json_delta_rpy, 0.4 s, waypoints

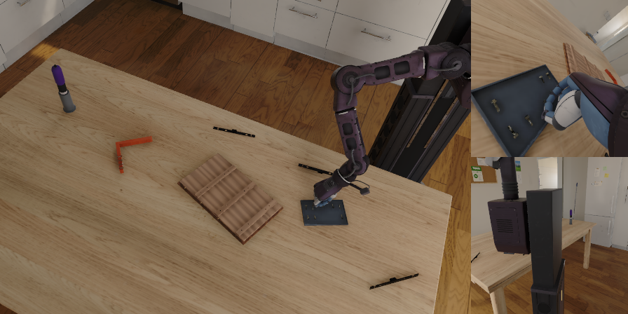R 331 -498 8, 0 0 -100, 36 -93 0, 0, tips 15 34 90, 16 45 91, 6 38 53, -8 36 47, -18 35 43. Base. Camera 1075 -865 1208, -62 5 -79, 1 100 6

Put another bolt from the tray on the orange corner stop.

{"arm": {"position": {"x": -0.2, "y": 0.5, "z": 22.6}, "thumb": {"thumb_x": 0.9, "thumb_y": 3.1, "thumb_z": -1.5}, "index": {"index_x": 0.5, "index_y": -3.8, "index_z": -2.2}, "middle": {"middle_x": -0.1, "middle_y": 0.0, "middle_z": 0.7}, "ring": {"ring_x": -0.1, "ring_y": 0.1, "ring_z": -0.2}, "little": {"little_x": 0.3, "little_y": 0.0, "little_z": 0.6}}}
